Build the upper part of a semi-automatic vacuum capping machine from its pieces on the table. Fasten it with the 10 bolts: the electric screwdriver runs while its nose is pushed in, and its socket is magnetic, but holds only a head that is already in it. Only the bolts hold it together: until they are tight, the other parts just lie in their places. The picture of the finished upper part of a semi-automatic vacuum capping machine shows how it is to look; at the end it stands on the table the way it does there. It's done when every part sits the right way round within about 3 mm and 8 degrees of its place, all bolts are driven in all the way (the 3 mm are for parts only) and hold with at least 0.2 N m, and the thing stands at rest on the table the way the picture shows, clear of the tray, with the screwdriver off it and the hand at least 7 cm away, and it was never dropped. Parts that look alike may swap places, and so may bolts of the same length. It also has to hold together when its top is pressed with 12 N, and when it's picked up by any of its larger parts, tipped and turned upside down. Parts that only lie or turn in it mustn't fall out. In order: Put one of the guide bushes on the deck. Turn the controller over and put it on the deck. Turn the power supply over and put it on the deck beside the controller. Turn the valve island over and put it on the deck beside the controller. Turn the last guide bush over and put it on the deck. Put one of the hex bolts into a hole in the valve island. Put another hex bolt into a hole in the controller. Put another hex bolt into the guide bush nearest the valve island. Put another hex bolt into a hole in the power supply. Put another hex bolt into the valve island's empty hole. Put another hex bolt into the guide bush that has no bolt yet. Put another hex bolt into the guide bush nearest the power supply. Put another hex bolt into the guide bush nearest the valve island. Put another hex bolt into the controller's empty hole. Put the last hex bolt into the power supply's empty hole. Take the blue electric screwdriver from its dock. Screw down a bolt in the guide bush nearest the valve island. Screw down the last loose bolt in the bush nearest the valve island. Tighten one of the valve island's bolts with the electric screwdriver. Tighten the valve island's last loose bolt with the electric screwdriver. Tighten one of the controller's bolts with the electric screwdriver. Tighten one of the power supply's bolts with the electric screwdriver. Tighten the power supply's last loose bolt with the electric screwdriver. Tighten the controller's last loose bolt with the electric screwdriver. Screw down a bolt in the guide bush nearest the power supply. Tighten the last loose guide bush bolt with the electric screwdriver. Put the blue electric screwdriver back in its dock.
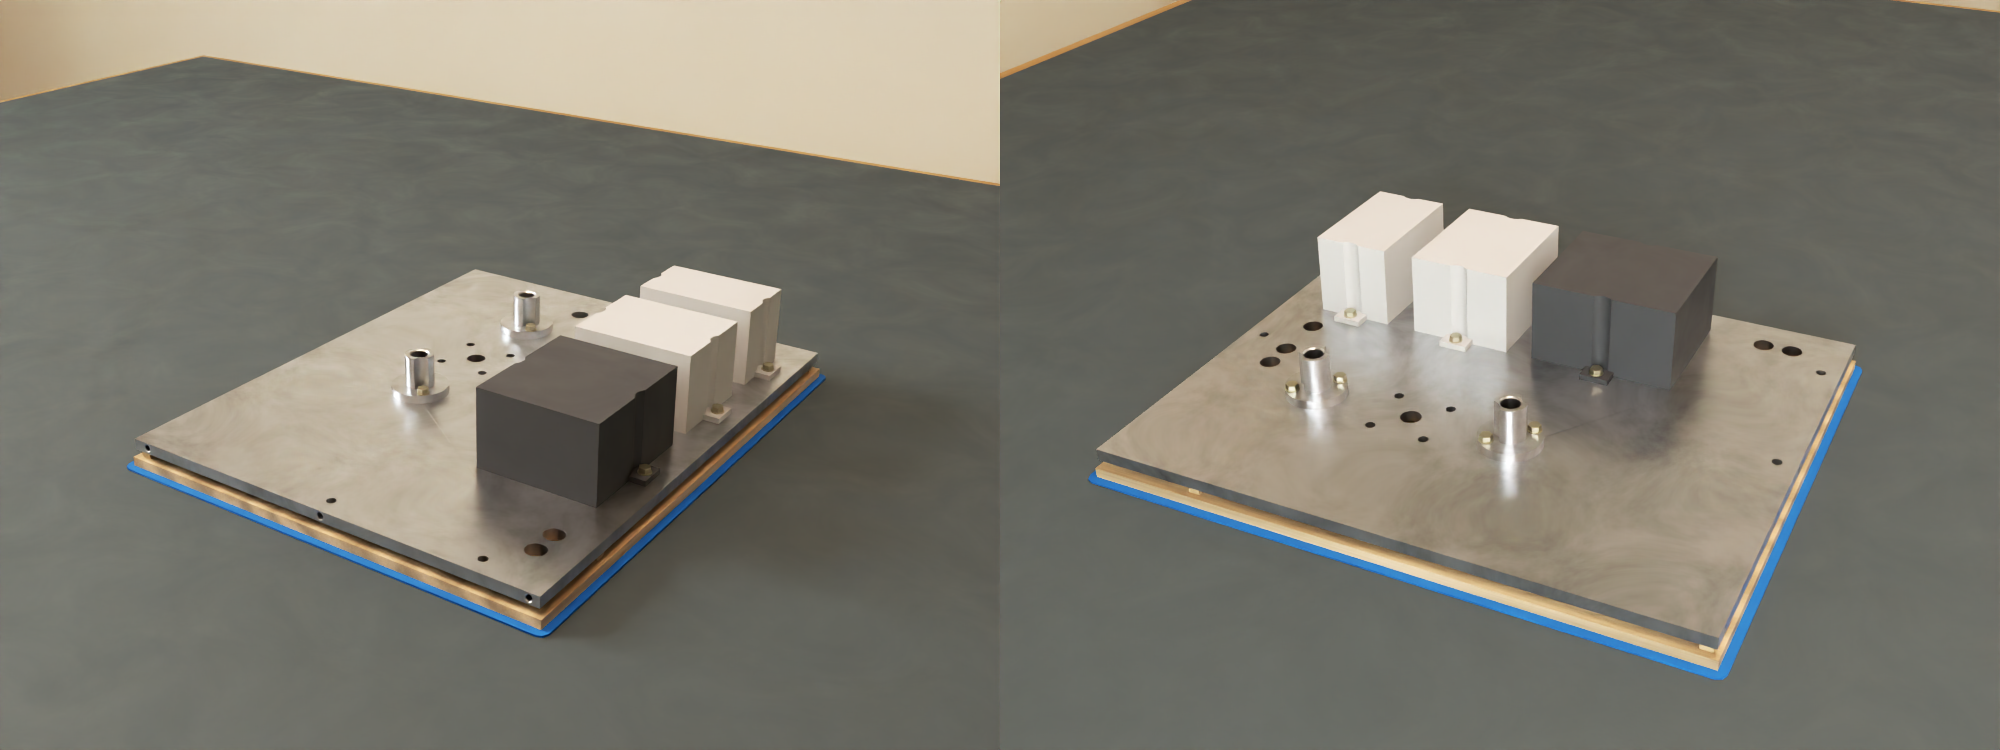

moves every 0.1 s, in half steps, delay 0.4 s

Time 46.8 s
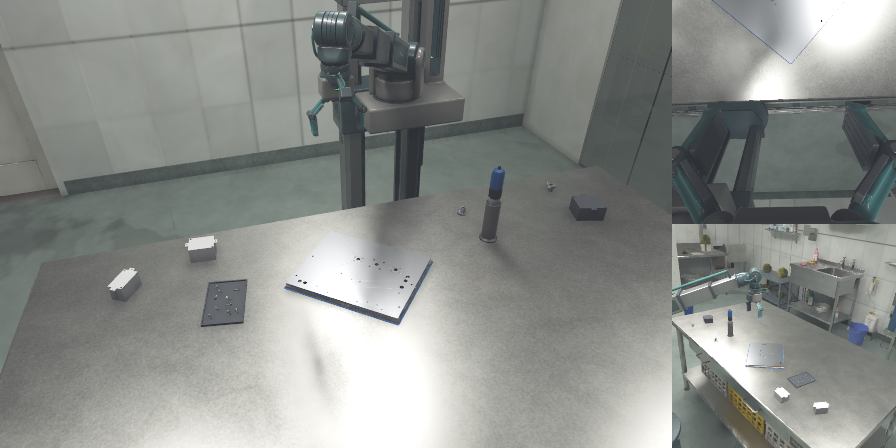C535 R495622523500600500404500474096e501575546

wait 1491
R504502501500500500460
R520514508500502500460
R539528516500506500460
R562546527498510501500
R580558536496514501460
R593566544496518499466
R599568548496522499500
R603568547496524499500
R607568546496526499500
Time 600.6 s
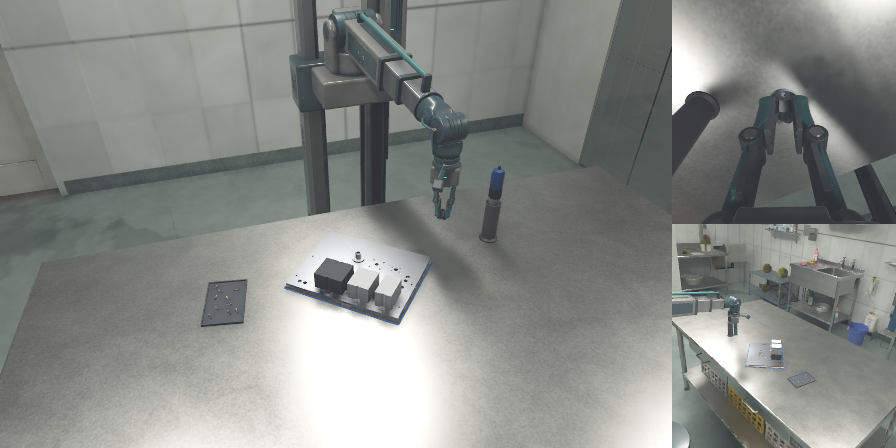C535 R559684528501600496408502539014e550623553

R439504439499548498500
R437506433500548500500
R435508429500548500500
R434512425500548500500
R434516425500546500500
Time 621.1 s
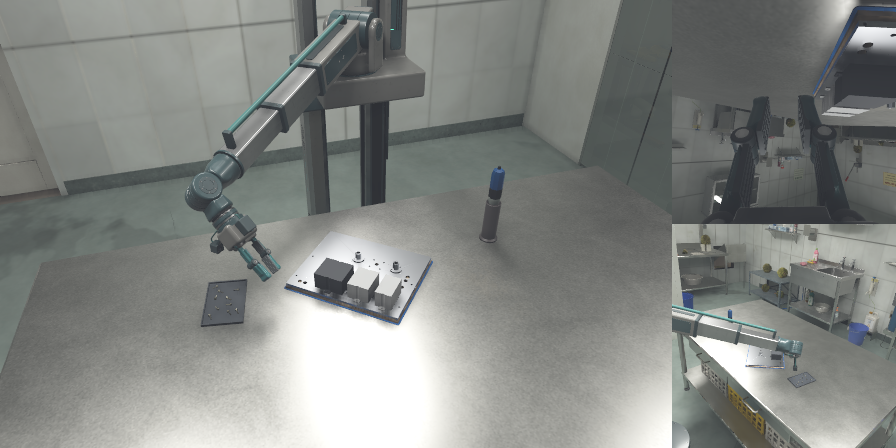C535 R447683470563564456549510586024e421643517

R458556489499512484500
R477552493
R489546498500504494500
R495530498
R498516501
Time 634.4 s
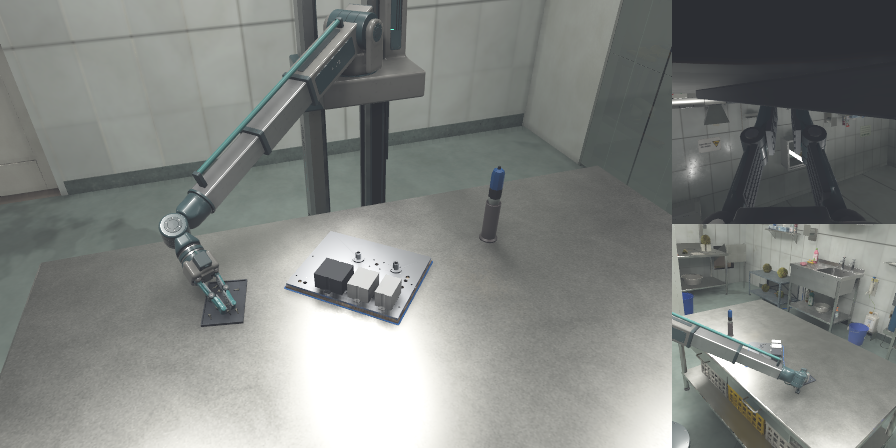C535 R427702465559546434574500567012e407667522

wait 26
R500502500500500500494
hold
hold
hold
R499500498
R499482498499500504500
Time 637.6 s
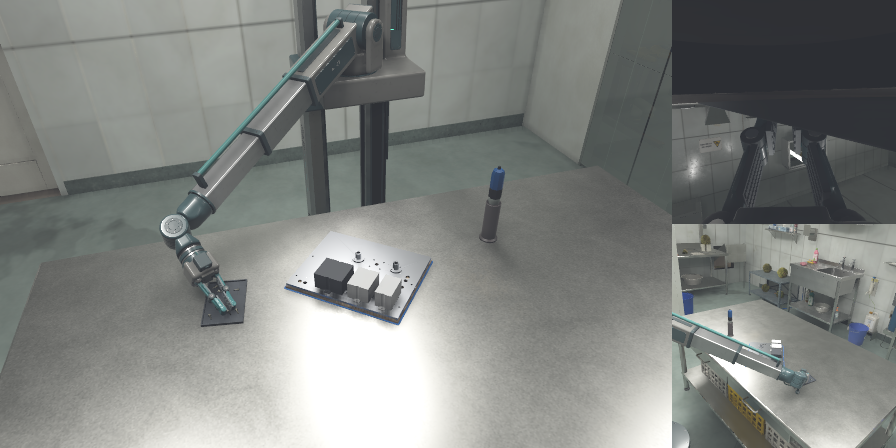C535 R427703465559546434574500567012e407668522

R500460500499498509500
R508438504496492518500
R517426507495488527500
R530428513493482534500
R540434518492480539500
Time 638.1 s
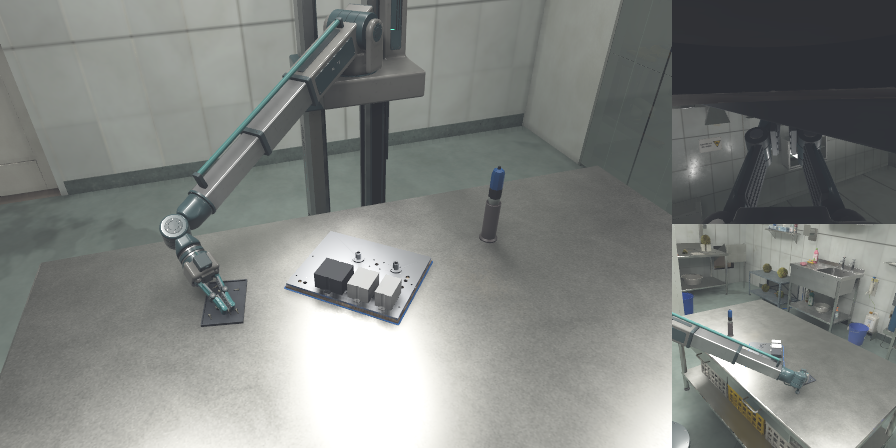C535 R427702465559547434574501567006e407665522

R550446523493476541500
R558456527495476542500
R558466529495474542500
R557468531495474542500
R555474532497474539500
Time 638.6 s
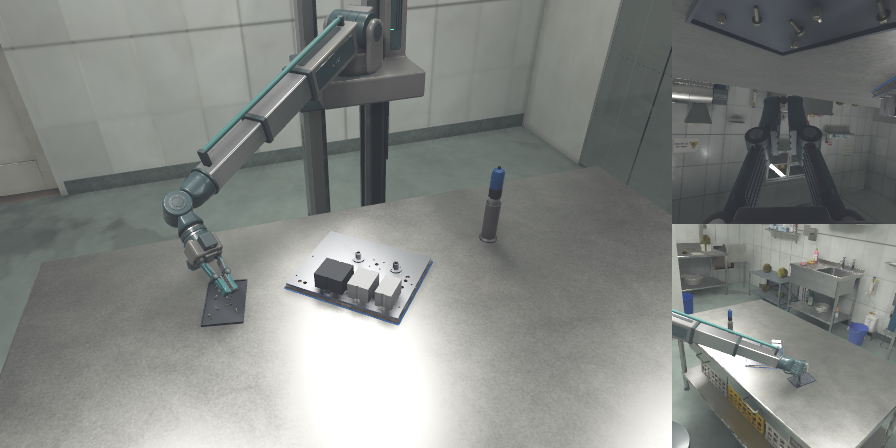C535 R431688467555556438565519574006e415648523

R555478532497474539500
R555482530498472539500
R555486532498472539500
R557488531498470539500
R557488529498470539500
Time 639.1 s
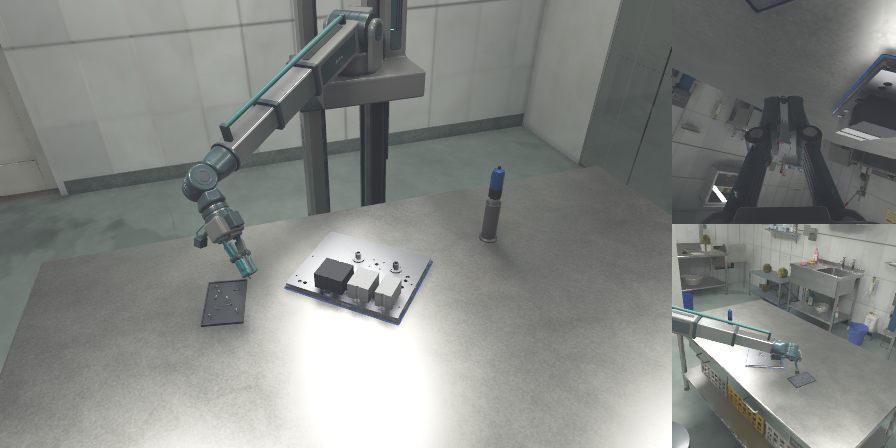C535 R443680473547569445542538583006e430635526

R556488527498470539500
R554492528498470537500
R552494529498468537500
R550494529498468537500
R550494527500468536500
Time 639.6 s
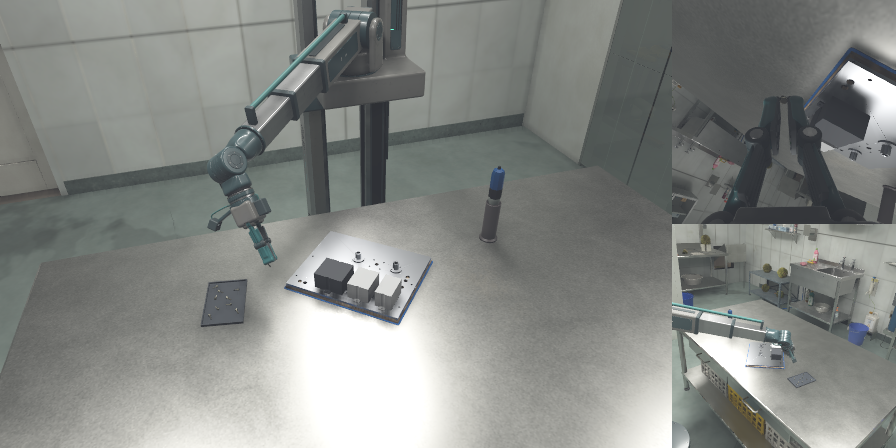C535 R455677480536580453512546588006e446627529

R552496529500468536500
R553498526502468535500
R554502528502466535500
R554502528502466535500
R556504527501466534500
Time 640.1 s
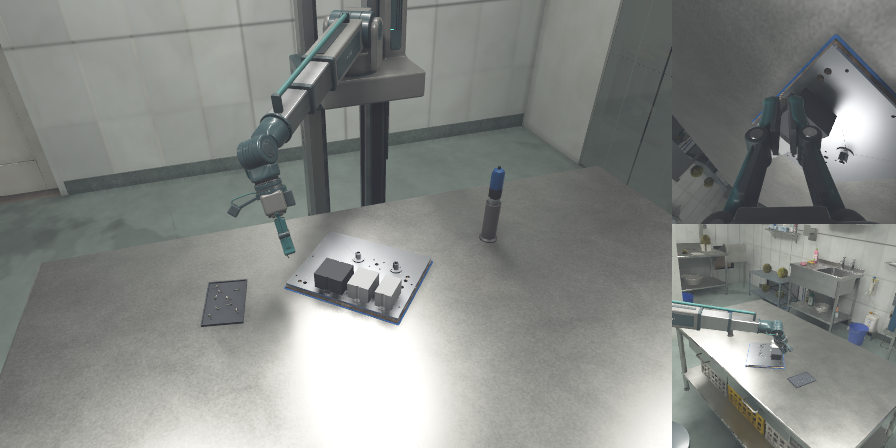C535 R466676485524588458480547586006e462623533

R556506527501466534500
R556510527503466533500
R556516527503464533500
R558520527505464532500
R557528525505464532500
